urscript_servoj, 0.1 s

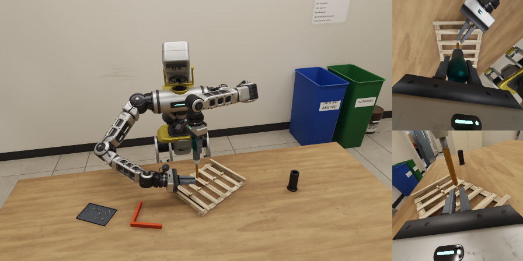R joints 48 40 -68 91 -40 43 -88, 446 -1 91, 1 98 -18, 100 -1 0, 11. L joints 115 15 -95 82 -66 95 -2, 445 22 265, 0 0 -100, -94 -35 0, 37. Torso joints 329. Base. Camera 1445 -112 931, -86 12 -50, 15 99 -4
servoj([0.8448, 0.7013, -1.1813, 1.5909, -0.6944, 0.7501, -1.5308]) # right
rq_move(230) # right
servoj([2.0012, 0.2585, -1.6620, 1.4328, -1.1575, 1.6569, -0.0346]) # left
rq_move(170) # left
set_torso([0.329])
set_base([0.000, 0.000, 0.0000])

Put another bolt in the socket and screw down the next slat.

servoj([0.8492, 0.7752, -1.1706, 1.6026, -0.6509, 0.8019, -1.5551]) # right
servoj([2.0072, 0.3559, -1.6628, 1.5095, -1.1622, 1.6651, -0.0538]) # left
rq_move(192) # left
set_base([0.000, 0.000, -0.0004])
